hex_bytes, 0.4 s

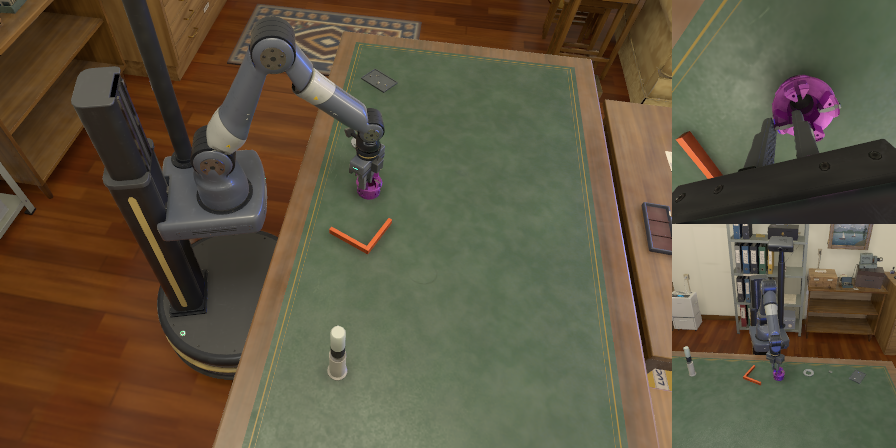R 92 1139 998, 0 100 0, 60 0 80, 22. Base. Camera 1205, 0 80 59, 100 0 0

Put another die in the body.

8048008477F87EE803FFF800800800
